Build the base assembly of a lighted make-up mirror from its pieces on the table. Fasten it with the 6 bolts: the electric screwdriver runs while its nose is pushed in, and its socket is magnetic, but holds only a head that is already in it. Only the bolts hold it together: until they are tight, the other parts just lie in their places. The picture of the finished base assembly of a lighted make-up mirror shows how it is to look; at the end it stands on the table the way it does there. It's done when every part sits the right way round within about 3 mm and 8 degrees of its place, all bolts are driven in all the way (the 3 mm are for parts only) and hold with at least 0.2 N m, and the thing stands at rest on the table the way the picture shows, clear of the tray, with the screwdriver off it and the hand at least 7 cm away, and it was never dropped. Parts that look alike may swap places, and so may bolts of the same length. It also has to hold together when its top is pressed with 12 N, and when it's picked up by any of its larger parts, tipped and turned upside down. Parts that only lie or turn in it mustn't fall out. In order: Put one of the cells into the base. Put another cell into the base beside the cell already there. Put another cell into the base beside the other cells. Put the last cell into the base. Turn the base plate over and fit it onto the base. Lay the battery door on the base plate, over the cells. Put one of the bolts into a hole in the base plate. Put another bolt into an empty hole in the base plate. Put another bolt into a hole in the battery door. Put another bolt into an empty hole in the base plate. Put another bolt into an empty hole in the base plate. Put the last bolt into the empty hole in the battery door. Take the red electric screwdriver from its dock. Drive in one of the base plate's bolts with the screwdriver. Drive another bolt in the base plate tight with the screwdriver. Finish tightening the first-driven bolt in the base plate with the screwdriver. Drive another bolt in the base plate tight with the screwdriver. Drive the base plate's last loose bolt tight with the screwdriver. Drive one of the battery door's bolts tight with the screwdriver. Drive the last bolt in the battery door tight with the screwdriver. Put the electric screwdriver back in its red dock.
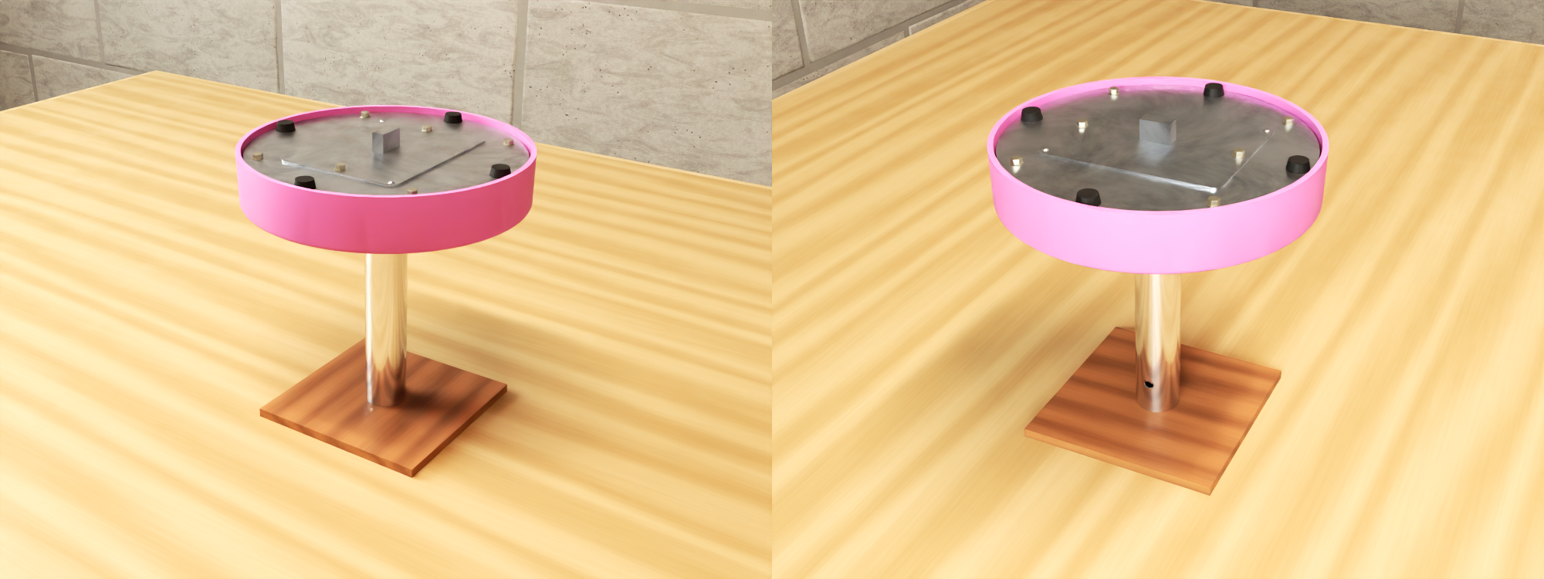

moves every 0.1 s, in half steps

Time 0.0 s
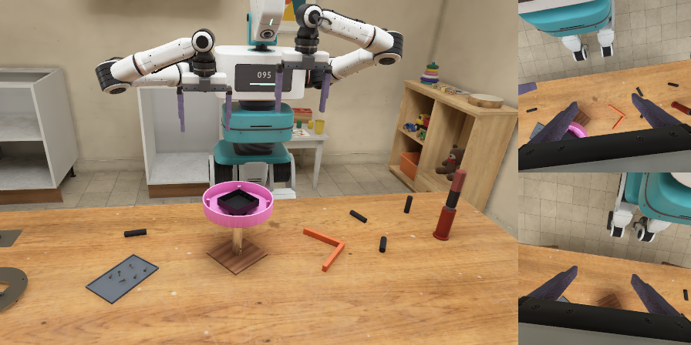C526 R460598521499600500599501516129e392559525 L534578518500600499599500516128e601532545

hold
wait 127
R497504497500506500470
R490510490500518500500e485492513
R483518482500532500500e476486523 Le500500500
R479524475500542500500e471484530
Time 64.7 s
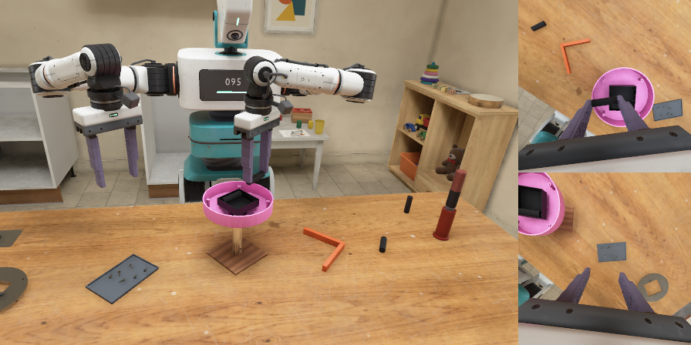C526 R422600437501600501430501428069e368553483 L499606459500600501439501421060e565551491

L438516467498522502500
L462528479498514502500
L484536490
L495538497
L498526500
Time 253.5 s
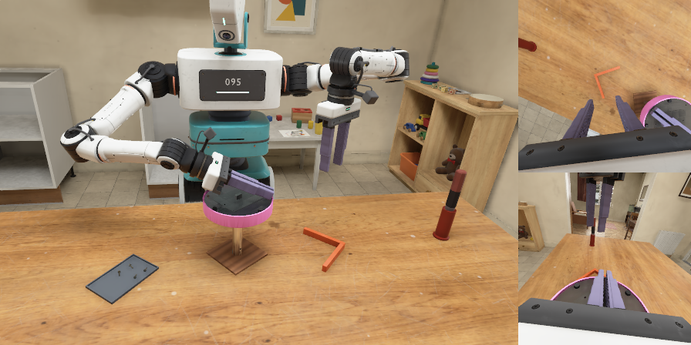C526 R513615453593538502502499400006e382596481 L551600466500600500430500429052e600542522

R500504500
R502506500
R502506500
hold
R502508500
hold
R500500500
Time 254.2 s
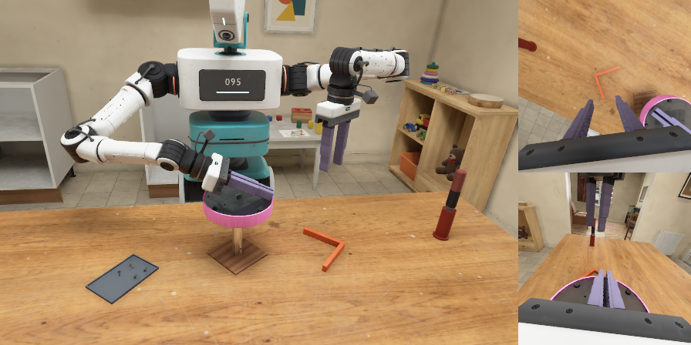C526 R513615453593537502502499400006e382597482 L551600466500600500430500429052e600542522

hold
R502500500500500500500
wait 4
R502502500
R502504500
hold
R502506500
hold
hold
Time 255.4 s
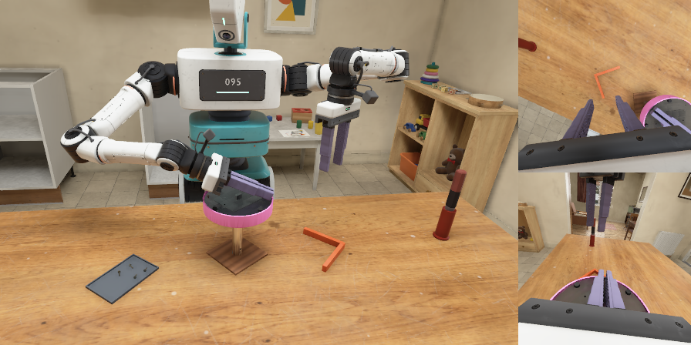C526 R513615453593537501502499400006e381597482 L551600466500600500430500429052e600542522

hold
hold
R502508500500500502514
R502508500500500502509
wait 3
R500500500
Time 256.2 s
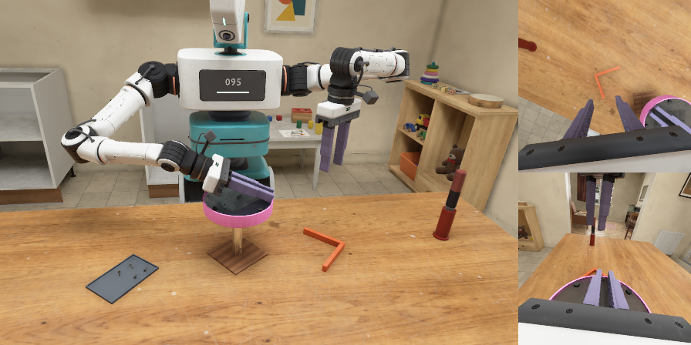C526 R513616453593538502502499400015e382597482 L551600466500600500430500429052e600542522

hold
hold
hold
hold
hold
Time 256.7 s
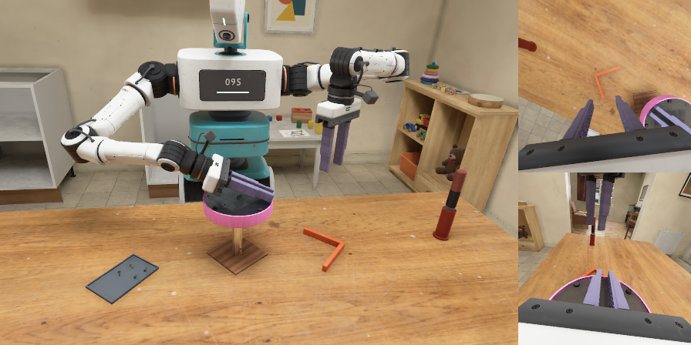C526 R513616453593538502502499400015e382597482 L551600466500600500430500429052e600542522

hold
hold
hold
hold
hold
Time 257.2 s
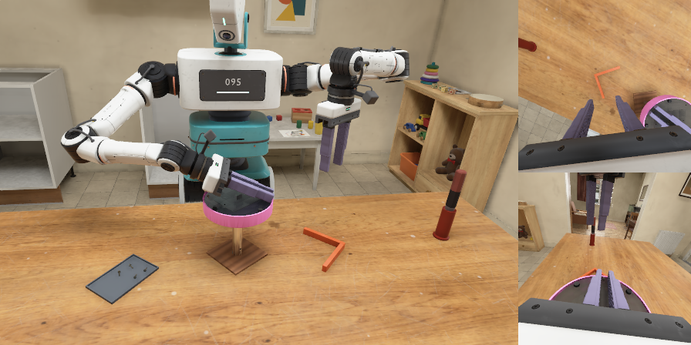C526 R513616453593538502502499400015e382597482 L551600466500600500430500429052e600542522

hold
hold
hold
hold
hold
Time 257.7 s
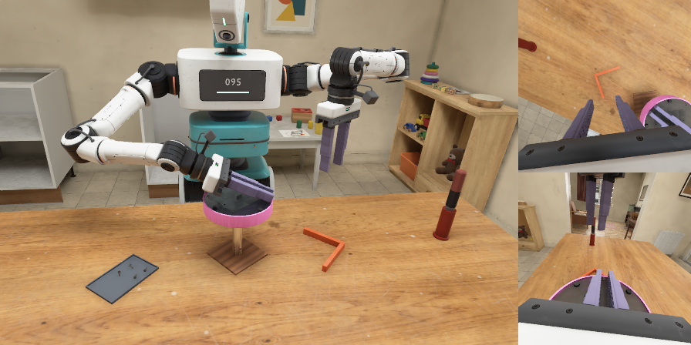C526 R513616453593538502502499400015e382597482 L551600466500600500430500429052e600542522

hold
hold
hold
hold
hold
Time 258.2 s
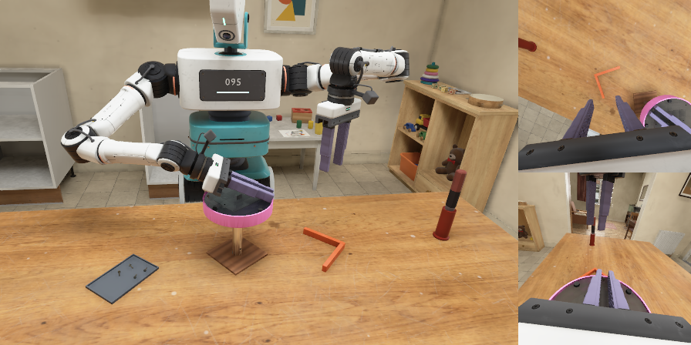C526 R513616453593538502502499400015e382597482 L551600466500600500430500429052e600542522

hold
hold
hold
hold
hold
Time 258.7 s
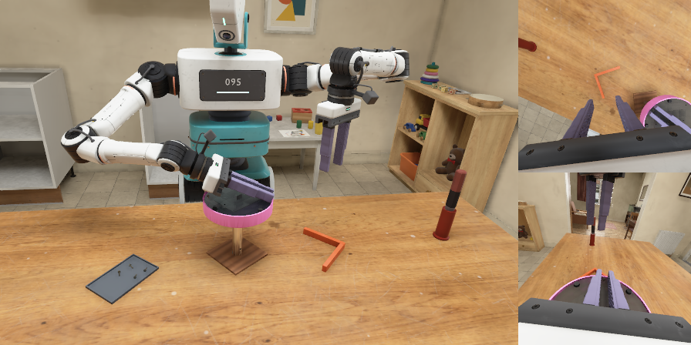C526 R513616453593538502502499400015e382597482 L551600466500600500430500429052e600542522

hold
hold
hold
hold
hold
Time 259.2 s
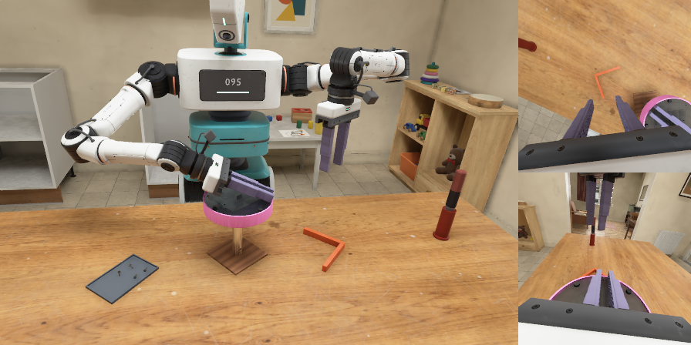C526 R513616453593538502502499400015e382597482 L551600466500600500430500429052e600542522

hold
hold
hold
hold
hold
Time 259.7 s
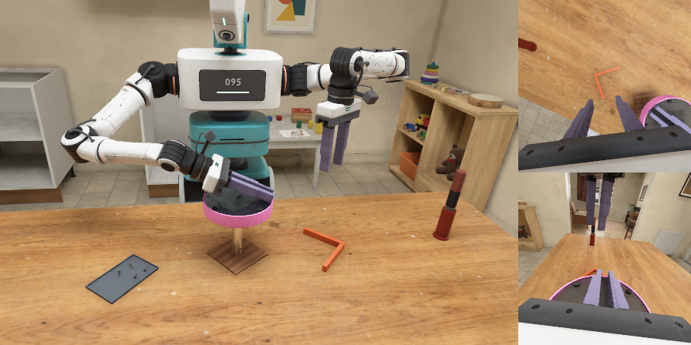C526 R513616453593538502502499400015e382597482 L551600466500600500430500429052e600542522

hold
hold
hold
hold
hold
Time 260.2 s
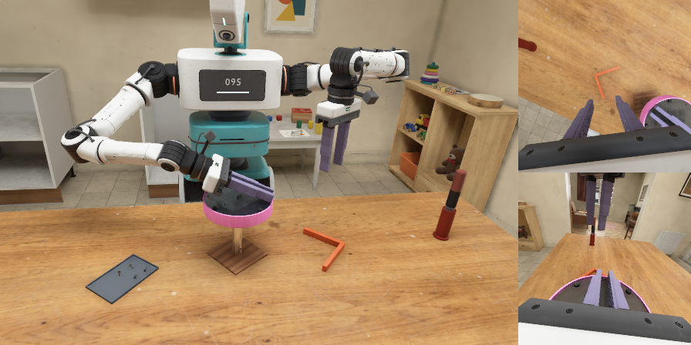C526 R513616453593538502502499400015e382597482 L551600466500600500430500429052e600542522

hold
hold
hold
hold
hold
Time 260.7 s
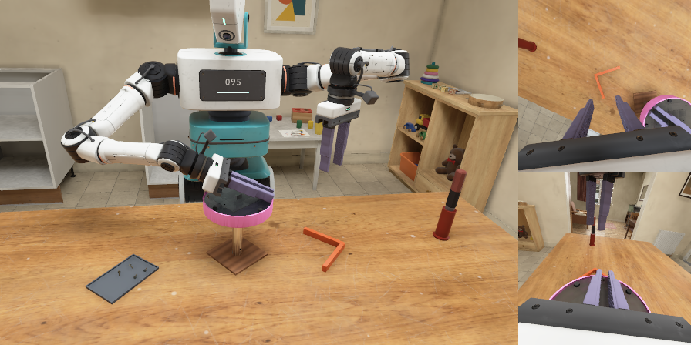C526 R513616453593538502502499400015e382597482 L551600466500600500430500429052e600542522

hold
hold
hold
hold
hold
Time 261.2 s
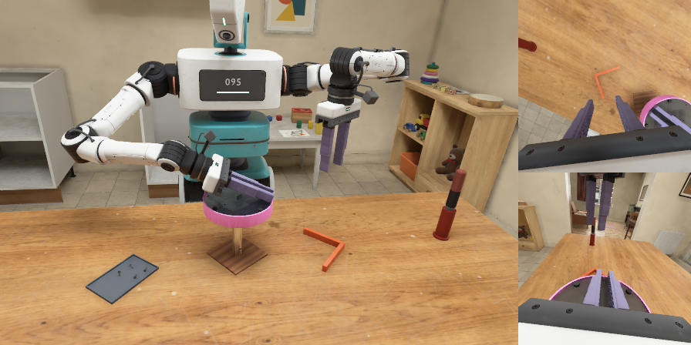C526 R513616453593538502502499400015e382597482 L551600466500600500430500429052e600542522

hold
hold
hold
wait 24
R496494500
R486478501502502500500
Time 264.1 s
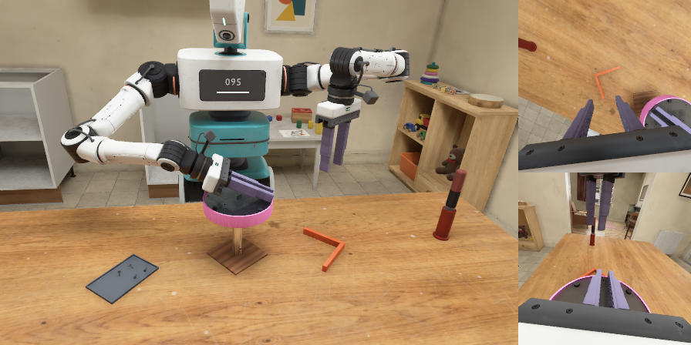C526 R512616453593538502502499400015e381597482 L551600466500600500430500429052e600542522

R480470504504502502500
R488480503e499514508
Re513542515
Re520550518
Re522548518
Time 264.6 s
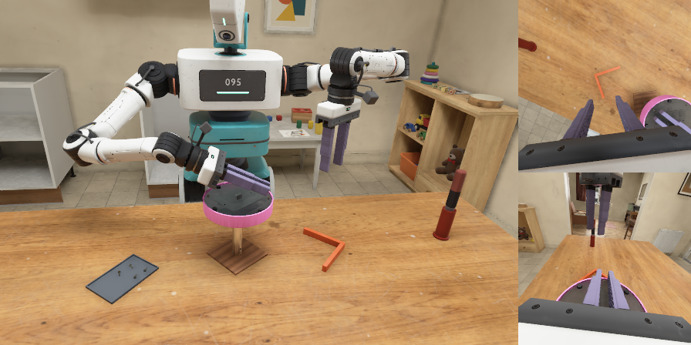C526 R510611454592538501501501400015e382602485 L551600466500600500430500429052e600542522

Re524548520
R488496503508504501507e512530517
R465484515525512508500
R448478525539518513500
R442484529544522516500
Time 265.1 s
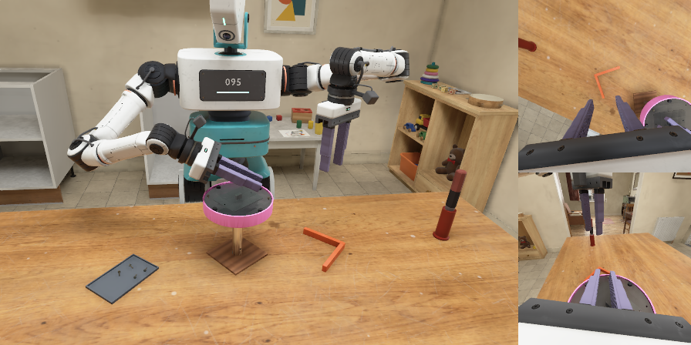C526 R503609457590543501493518402022e380605488 L551600466500600500430500429052e600542522

R444492531546524516500
R446496531546524516500
R446496531546526516500
R447494533544528516500
R447494533544528516500
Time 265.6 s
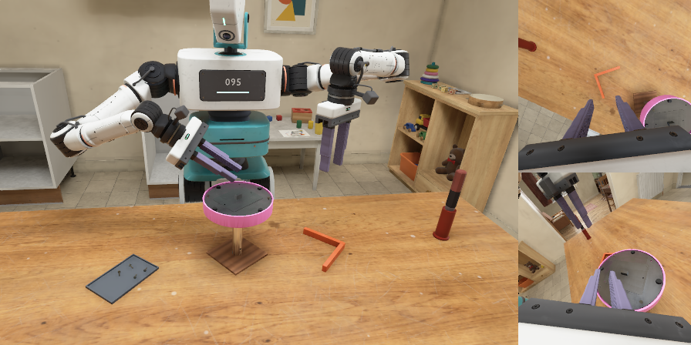C526 R488606465583556500465552422022e368596492 L551600466500600500430500429052e600542522

R448496529544530516500
R450498526542530516500
R450500524539532515500
R450502520537534515500
R451504516538534517500
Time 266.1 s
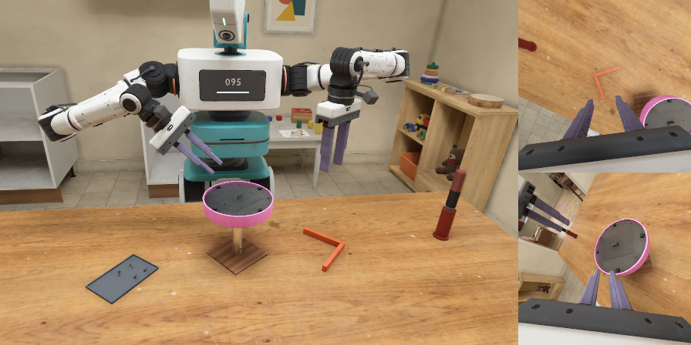C526 R474606472574568500438568461022e360587497 L551600466500600500430500429052e600542522

R453508512538536517500
R455510508536536517500
R454512504535538515500
R456516500533540515500
R457518496532540517500
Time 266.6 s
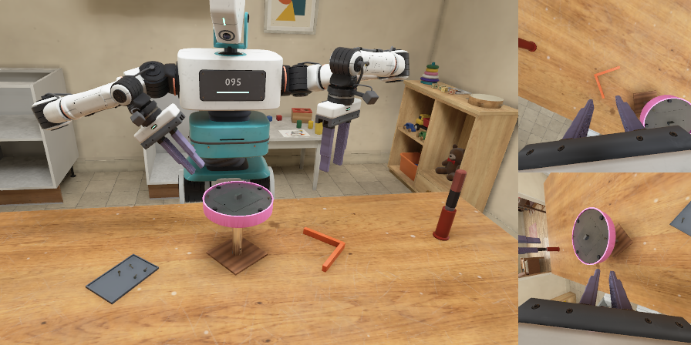C526 R462609473563578500422562510022e354581501 L551600466500600500430500429052e600542522

R459520492530540517500
R459524488529542515500
R460526483527544516500
R462528479526544518500
R464532475526544518500
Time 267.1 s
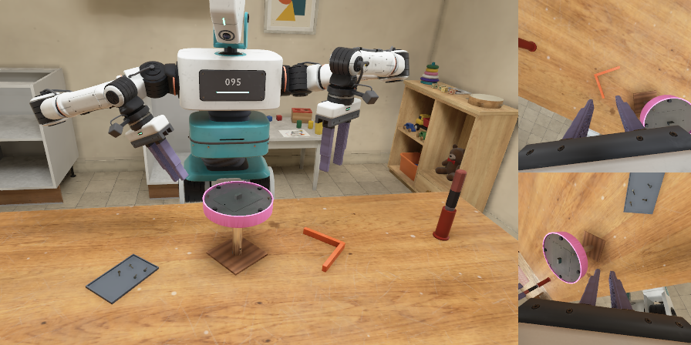C526 R451615469549587499428541556022e353579502 L551600466500600500430500429052e600542522

R465536471523544516500
R467536467521546516500
R467538465520548516500
R467538465518548517500
R467540465518548517500
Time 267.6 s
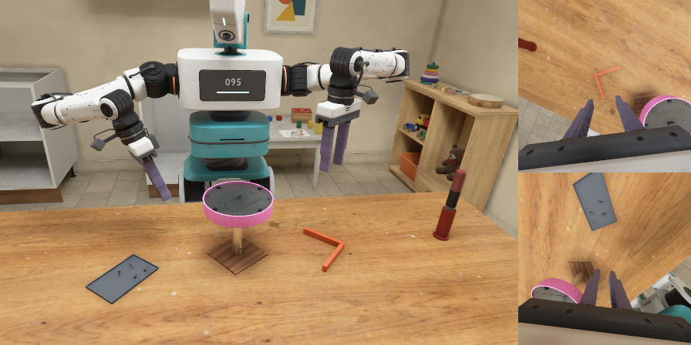C526 R442626460535594499456517588022e356581499 L551600466500600500430500429052e600542522

R467540463516548517500
R469540463514548517500
R469540465514550517500
R469540465512550517500
R467540463510550517500
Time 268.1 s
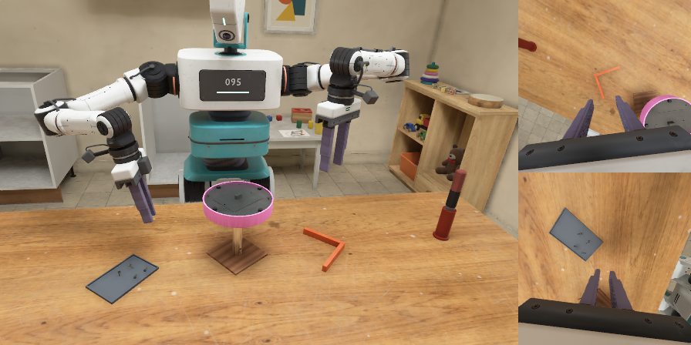C526 R432637450520598500500500600022e360584495 L551600466500600500430500429052e600542522

R467538463507550515500
R467536465505550516500
R469538465505550516500
R469540463503550516500
R475544466501544516500e534552493
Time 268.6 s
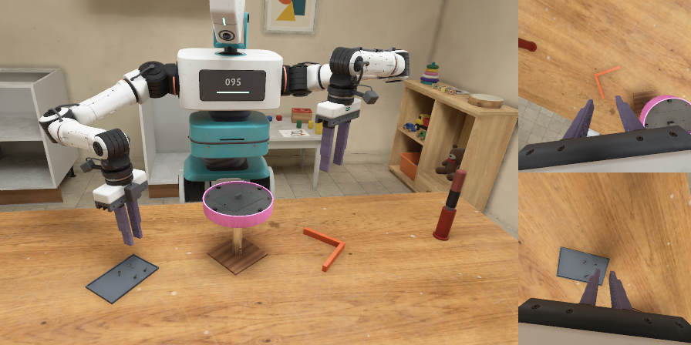C526 R423648439505600500547497588022e365588491 L551600466500600500430500429052e600542522

R482548475499534512500e543584506
R487550487501522506500e535574513
R492544495
R498532498498502502500
hold
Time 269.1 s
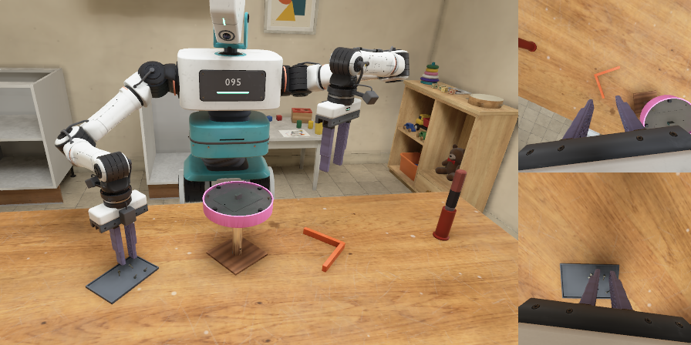C526 R420659436499600500562500578022e372602493 L551600466500600500430500429052e600542522

hold
hold
hold
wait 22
R500502500500500500493
R500504500
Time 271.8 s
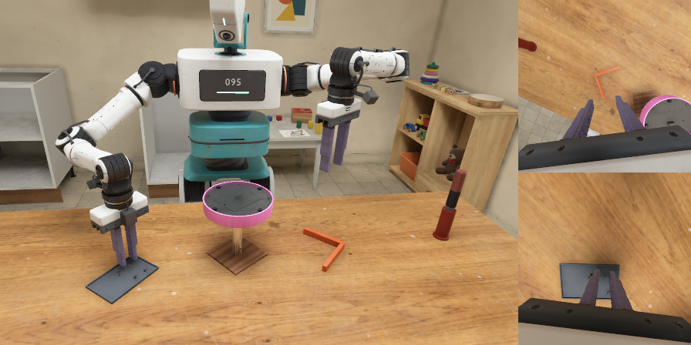C526 R420660436499600500562501578022e372602493 L551600466500600500430500429052e600542522

R500510500500498500500
R500512500
R500512500
R498512500
R498512500
